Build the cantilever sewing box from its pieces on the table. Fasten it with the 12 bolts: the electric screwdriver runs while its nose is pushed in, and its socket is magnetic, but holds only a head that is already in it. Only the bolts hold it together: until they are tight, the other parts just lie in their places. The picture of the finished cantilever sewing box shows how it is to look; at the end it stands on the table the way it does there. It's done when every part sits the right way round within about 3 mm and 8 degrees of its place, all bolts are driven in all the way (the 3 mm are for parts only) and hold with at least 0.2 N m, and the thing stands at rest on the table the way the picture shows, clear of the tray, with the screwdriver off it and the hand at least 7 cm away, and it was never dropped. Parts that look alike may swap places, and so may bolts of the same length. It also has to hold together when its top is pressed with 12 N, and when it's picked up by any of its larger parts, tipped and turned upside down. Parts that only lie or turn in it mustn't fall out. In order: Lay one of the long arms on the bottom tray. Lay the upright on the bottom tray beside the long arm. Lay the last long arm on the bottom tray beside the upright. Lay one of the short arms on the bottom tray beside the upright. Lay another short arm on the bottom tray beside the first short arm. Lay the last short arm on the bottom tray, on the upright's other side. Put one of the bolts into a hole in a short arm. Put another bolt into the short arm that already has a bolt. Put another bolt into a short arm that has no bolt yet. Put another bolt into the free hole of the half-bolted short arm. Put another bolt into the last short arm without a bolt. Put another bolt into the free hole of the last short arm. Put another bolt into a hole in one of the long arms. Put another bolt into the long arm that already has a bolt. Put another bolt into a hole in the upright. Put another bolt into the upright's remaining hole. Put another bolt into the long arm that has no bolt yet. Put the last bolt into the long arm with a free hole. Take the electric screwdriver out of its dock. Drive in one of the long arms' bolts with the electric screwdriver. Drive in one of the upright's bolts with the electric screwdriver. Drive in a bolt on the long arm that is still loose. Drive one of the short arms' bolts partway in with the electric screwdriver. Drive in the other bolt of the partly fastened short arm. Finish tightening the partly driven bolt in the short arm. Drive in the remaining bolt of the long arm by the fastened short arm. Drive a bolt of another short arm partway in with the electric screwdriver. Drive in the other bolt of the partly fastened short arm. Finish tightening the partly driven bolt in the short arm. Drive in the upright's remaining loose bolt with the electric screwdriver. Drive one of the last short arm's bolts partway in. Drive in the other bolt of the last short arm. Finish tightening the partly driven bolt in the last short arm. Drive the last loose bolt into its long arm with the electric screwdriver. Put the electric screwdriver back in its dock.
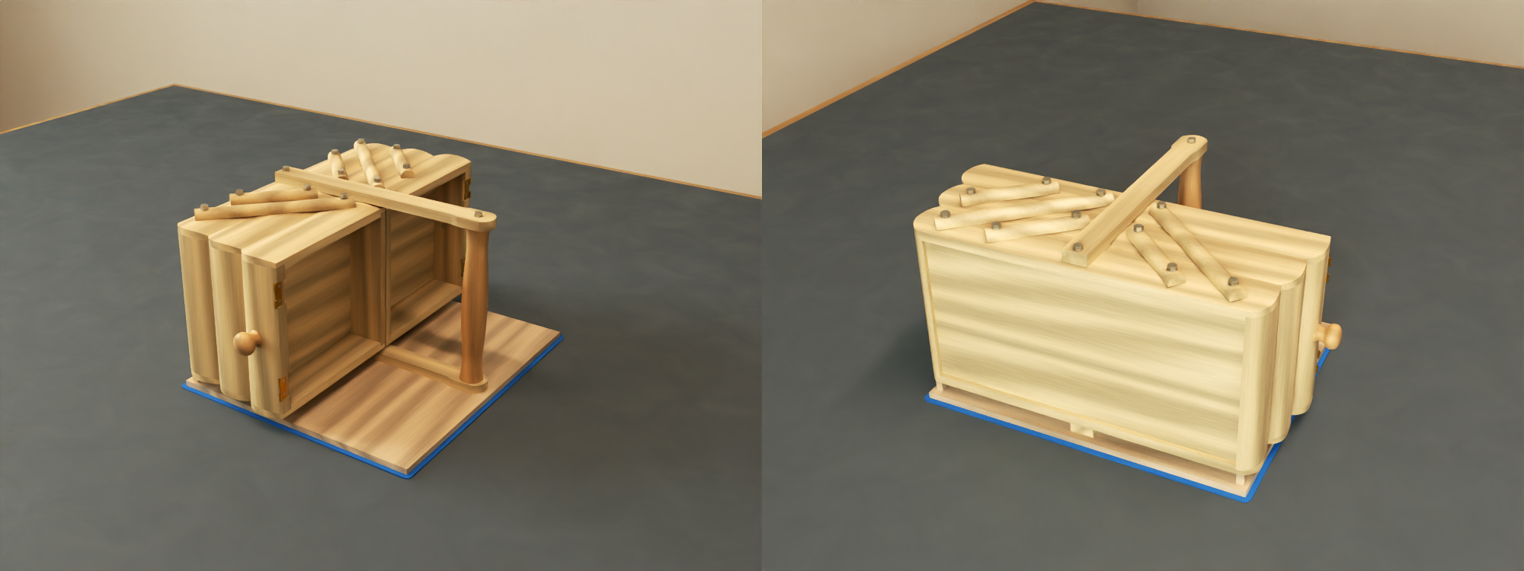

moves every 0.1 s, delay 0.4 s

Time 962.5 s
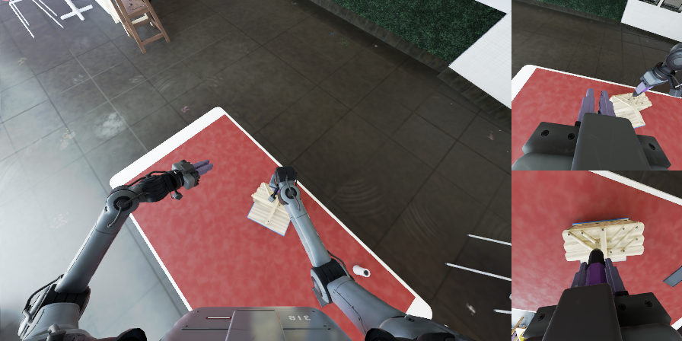C568 R525711305501600499593499464032e554651221 L453658320560552560570500429013e377628212 E500569

hold
hold
hold
hold
